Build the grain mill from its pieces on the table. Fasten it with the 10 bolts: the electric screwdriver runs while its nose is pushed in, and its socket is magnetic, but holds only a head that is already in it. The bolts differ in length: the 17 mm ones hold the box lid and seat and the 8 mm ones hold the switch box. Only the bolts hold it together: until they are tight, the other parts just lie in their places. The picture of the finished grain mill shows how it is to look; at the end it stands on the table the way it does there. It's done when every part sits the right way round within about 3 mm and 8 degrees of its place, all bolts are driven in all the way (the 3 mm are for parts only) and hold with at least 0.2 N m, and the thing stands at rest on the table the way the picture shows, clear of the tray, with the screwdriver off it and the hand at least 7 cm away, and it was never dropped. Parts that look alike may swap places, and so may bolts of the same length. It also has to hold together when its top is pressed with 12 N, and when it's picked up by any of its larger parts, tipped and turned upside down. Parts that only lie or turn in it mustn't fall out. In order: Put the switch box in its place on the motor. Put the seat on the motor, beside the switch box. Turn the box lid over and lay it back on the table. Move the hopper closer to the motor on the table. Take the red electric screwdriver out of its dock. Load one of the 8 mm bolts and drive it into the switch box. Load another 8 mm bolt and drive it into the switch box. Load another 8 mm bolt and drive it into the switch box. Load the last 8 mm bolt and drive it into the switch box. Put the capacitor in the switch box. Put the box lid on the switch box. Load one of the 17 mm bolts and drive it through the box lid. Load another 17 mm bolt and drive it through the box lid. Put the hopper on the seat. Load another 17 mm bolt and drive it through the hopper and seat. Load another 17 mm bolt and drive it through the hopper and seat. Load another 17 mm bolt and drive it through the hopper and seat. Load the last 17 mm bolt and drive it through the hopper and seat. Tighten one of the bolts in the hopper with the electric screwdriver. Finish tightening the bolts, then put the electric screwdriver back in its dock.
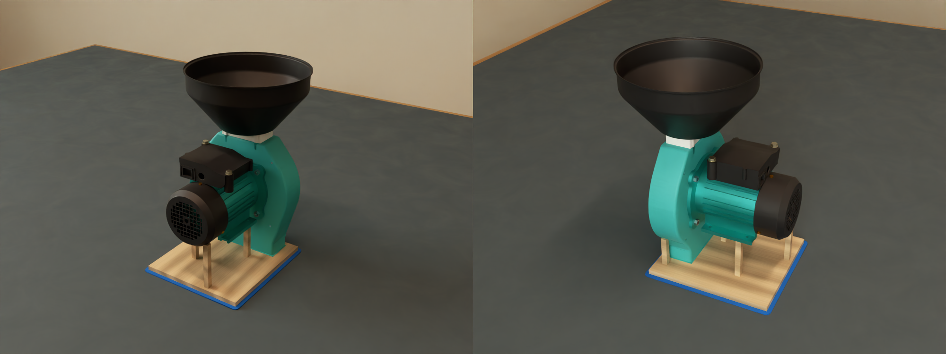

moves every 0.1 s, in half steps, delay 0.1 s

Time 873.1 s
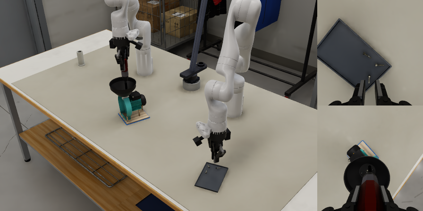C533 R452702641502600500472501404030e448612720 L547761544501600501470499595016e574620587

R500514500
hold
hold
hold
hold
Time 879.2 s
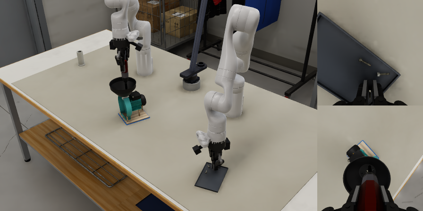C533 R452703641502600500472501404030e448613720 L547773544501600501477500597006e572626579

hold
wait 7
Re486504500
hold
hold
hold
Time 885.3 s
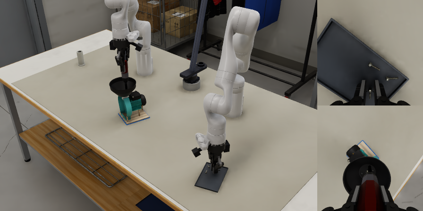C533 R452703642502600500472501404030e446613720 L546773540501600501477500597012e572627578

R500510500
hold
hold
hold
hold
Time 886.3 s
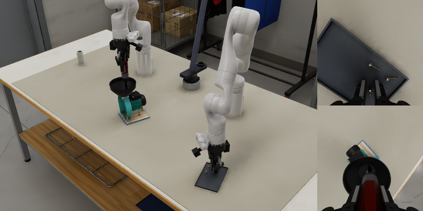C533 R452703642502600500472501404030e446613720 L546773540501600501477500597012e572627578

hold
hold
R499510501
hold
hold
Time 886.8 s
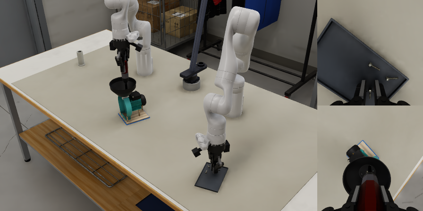C533 R452704641502600500472501404030e446613720 L546773540501600501477500597012e572627578

hold
hold
hold
hold
hold
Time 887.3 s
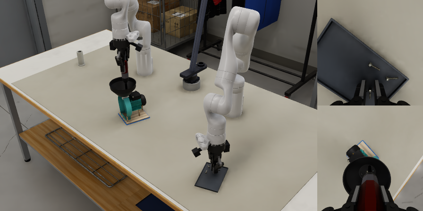C533 R452704642502600500472501404030e446613720 L546773540501600501477500597012e572627578

hold
hold
hold
hold
hold
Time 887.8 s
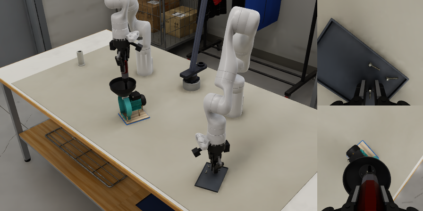C533 R452704642502600500472501404030e446613720 L546773540501600501477500597012e572627578

hold
hold
hold
hold
hold
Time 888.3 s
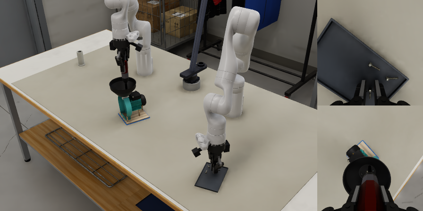C533 R452704642502600500472501404030e446613720 L546773540501600501477500597012e572627578

hold
hold
hold
hold
hold
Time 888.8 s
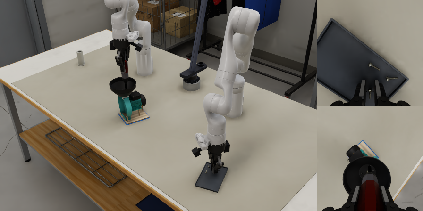C533 R452704642502600500472501404030e446613720 L546773540501600501477500597012e572627578

hold
hold
hold
hold
hold
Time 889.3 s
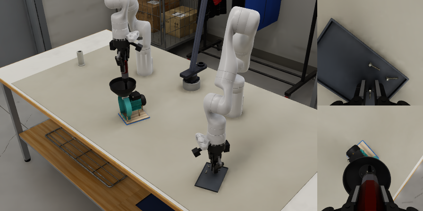C533 R452704642502600500472501404030e446613720 L546773540501600501477500597012e572627578

hold
hold
hold
hold
hold
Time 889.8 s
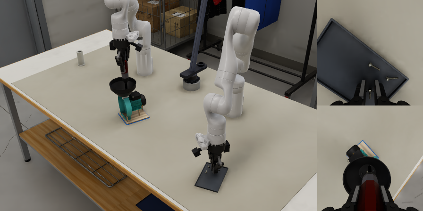C533 R452704642502600500472501404030e446613720 L546773540501600501477500597012e572627578

hold
hold
hold
hold
hold
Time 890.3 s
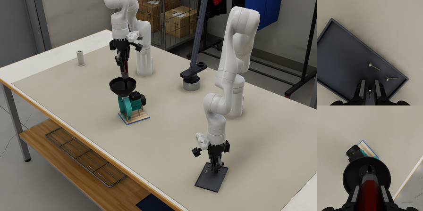C533 R452704642502600500472501404030e446613720 L546773540501600501477500597012e572627578

hold
hold
hold
hold
hold
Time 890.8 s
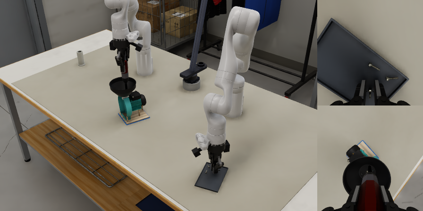C533 R452704642502600500472501404030e446613720 L546773540501600501477500597012e572627578

hold
hold
hold
hold
hold
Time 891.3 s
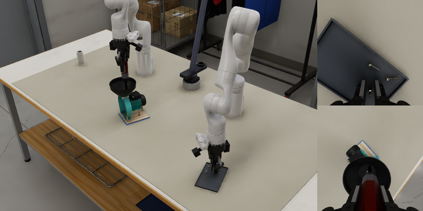C533 R452704642502600500472501404030e446613720 L546773540501600501477500597012e572627578

hold
hold
hold
hold
hold
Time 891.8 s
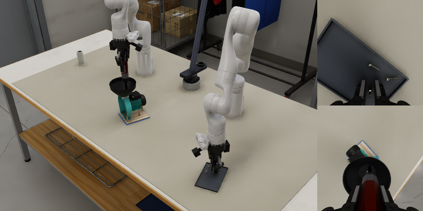C533 R452704642502600500472501404030e446613720 L546773540501600501477500597012e572627578

hold
hold
hold
hold
hold
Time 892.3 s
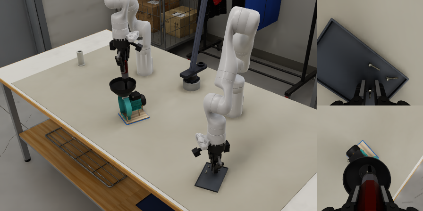C533 R452704642502600500472501404030e446613720 L546773540501600501477500597012e572627578

hold
hold
hold
hold
hold
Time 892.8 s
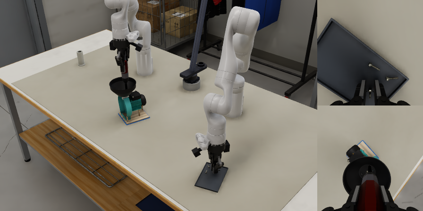C533 R452704642502600500472501404030e446613720 L546773540501600501477500597012e572627578

hold
hold
hold
hold
hold
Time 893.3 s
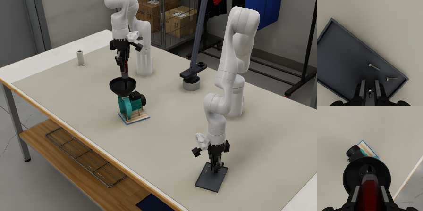C533 R452704642502600500472501404030e446613720 L546773540501600501477500597012e572627578

hold
hold
hold
hold
hold
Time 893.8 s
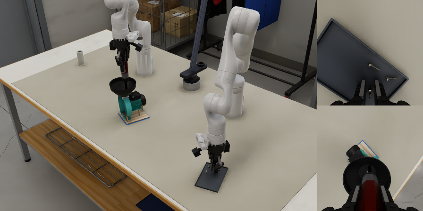C533 R452704642502600500472501404030e446613720 L546773540501600501477500597012e572627578

hold
hold
hold
hold
hold
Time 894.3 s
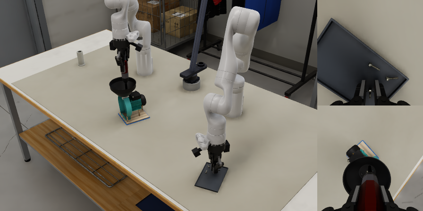C533 R452704642502600500472501404030e446613720 L546773540501600501477500597012e572627578

hold
hold
hold
hold
hold
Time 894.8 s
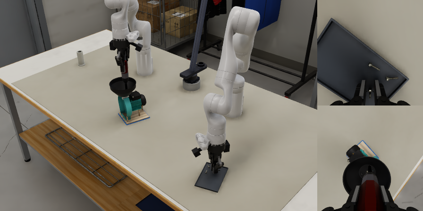C533 R452704642502600500472501404030e446613720 L546773540501600501477500597012e572627578

hold
hold
hold
hold
hold
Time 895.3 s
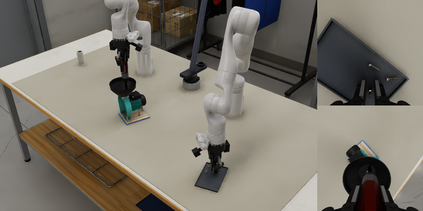C533 R452704642502600500472501404030e446613720 L546773540501600501477500597012e572627578

hold
hold
hold
hold
hold
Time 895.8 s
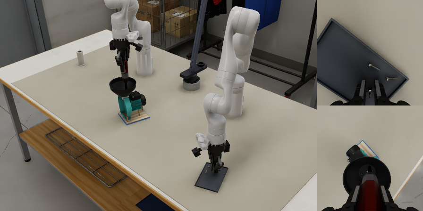C533 R452704642502600500472501404030e446613720 L546773540501600501477500597012e572627578

hold
hold
hold
hold
hold
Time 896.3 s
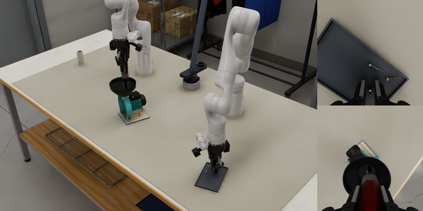C533 R452704642502600500472501404030e446613720 L546773540501600501477500597012e572627578

hold
hold
hold
hold
hold
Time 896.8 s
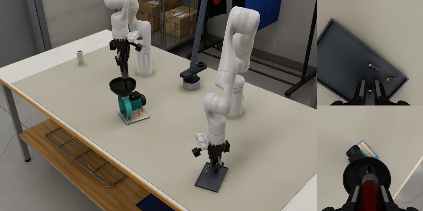C533 R452704642502600500472501404030e446613720 L546773540501600501477500597012e572627578

hold
hold
hold
hold
hold
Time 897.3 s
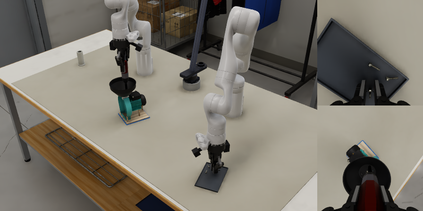C533 R452704642502600500472501404030e446613720 L546773540501600501477500597012e572627578

hold
hold
hold
hold
hold
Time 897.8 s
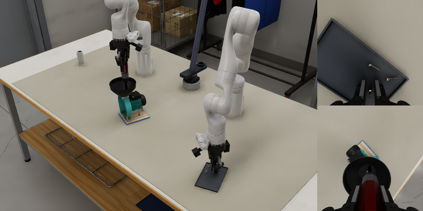C533 R452704642502600500472501404030e446613720 L546773540501600501477500597012e572627578

L500498500
R499508499 L500494500
R499504499 L503486500500500500503
R500500500 L507476501
R500490503 L511468503500500500497
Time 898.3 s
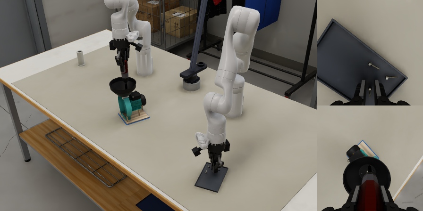C533 R452703641502600500472501404030e446613720 L546771540501600501477500597012e572627579

R500474503 L513464504
R500454503 L516464504500500500494
R500436500 L520470505
R503432497 L517480503
R506428491 L509490503
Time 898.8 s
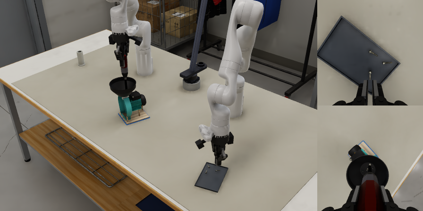C533 R452695642502600500472500404030e447612721 L550763540501600500476500597007e577621585

R511430486
R518438479
R525452471
R532470464
R535492458
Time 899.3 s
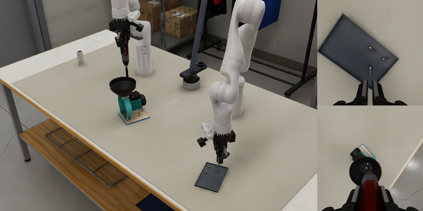C533 R455678638502600500472501404030e450615715 L551761541501600501477500597007e578620585

R538516456
R536532457
R532540461
R526540467
R522536477
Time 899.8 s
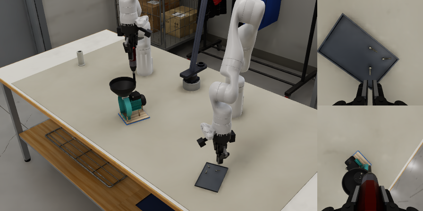C533 R464683627502600501472501404030e455622703 L551761541501600501477500597007e577621585

R515528487
R507512496
R500502497
hold
R500498500
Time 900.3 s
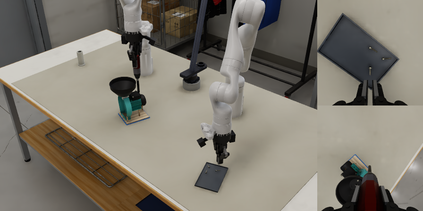C533 R468689623502600500472501404030e456624700 L551761541501600501477500597007e577621585

hold
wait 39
L500502500
L500506500
L500514500
L500520500
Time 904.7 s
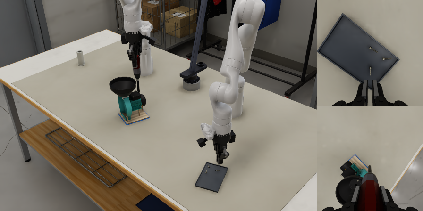C533 R468689623502600500472501404030e456624700 L551762541501600501477500597007e577621585

L501526501
L501530501500502500500
L500530503
L500526500
L499520499
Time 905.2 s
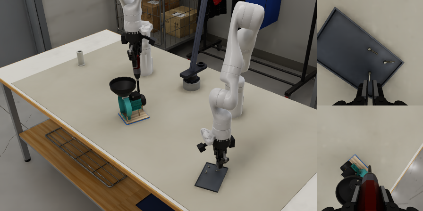C533 R468689623502600500472501404030e456624700 L551769541501600501477499597007e576624581

L500518500
L499512499
L500508500
L500506500500500500493
hold
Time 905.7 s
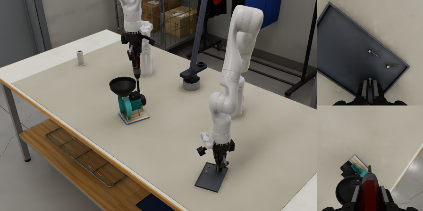C533 R468689623502600500472501404030e456624700 L551773541501600501477499597007e575627578

hold
hold
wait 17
L501500501
R500502500 L501496501
R499508501 L496486504501502501500
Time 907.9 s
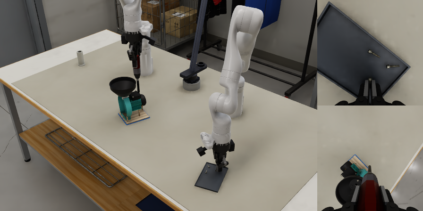C533 R468689623502600500472501404030e456624700 L551773541501600501477499597002e575627578

R499512501 L489476509504504504500
R500514500 L479472516509510506500
R501516499 L469472529514516508500
R500516500 L455472543520522511500
R499514499 L446476556526526514500
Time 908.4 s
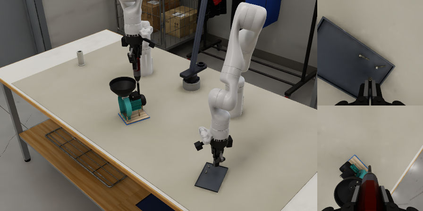C533 R468692624502600500472501404030e455624701 L547767545498600507484493599002e579625580

R500510500 L436478563530530518500
L430480569531532522500
L426478570530534526500
L423480573532534528500
L423480573530532529500
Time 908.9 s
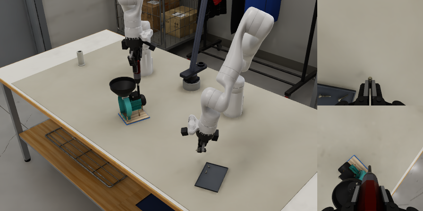C533 R468695623502600500472501404030e455623701 L531761561487594532514470594002e584630574

L423480573530530532500
L423478573527528535500
L425478572527528535500
L426478570526526536500
L426480573526524539500
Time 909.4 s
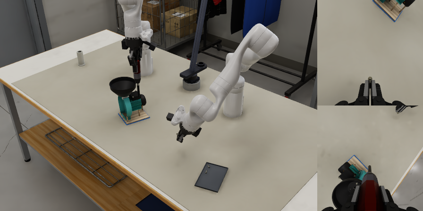C533 R468695623502600500472501404030e455623701 L511755580475578558549458577002e586643563

L426478573525522541500
L427474572525522541500
L427474569523520542500
L427478569522518544500
L427480569522514544500
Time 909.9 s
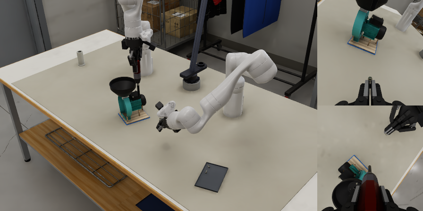C533 R468695623502600500472501404030e455623701 L492748599466552578577467555002e584664551

L427478572520512545500
L433478566519508544500
L440480559518506539500
L450484543515504531500
L461488534510504524500
